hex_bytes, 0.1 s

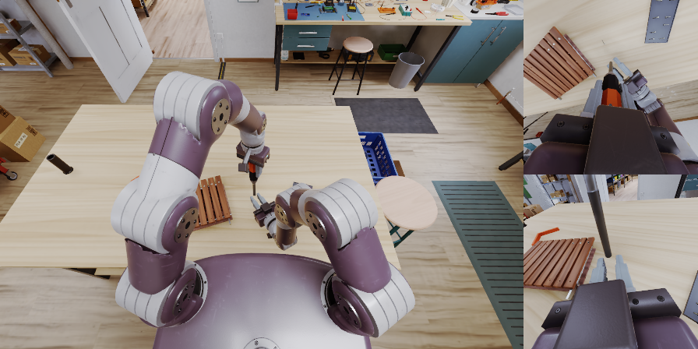R -24 819 423, -47 29 83, 87 0 50, 20. L -28 635 437, -1 100 -2, 89 0 -46, 31. Base. Camera 1700, 0 83 55, 100 0 0

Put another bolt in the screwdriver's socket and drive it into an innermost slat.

7FF8017F9800800800C98800800800800800800FFF800800800
